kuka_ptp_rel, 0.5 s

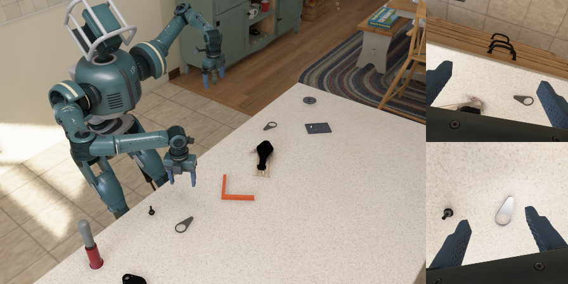R joints 95 29 -96 80 -84 86 -65, 534 -139 168, 0 3 -100, 90 43 1, 71. L joints 22 113 -10 127 115 -87 30, 292 381 274, 0 0 -100, 0 100 0, 110. Torso joints 356. Base. Camera 1326 -934 1199, -50 62 -61, 80 60 -4

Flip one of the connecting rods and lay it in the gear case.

R: PTP_REL {A1 -6.99, A2 2.09, A3 -2.22, A4 -7.36, A5 -2.99, A6 -6.75, A7 10.88}
R: GRIP(57.7)
L: PTP_REL {A1 0.01, A2 -0.02, A3 -0.06, A4 -0.04, A5 -0.02, A6 0.01, A7 -0.05}
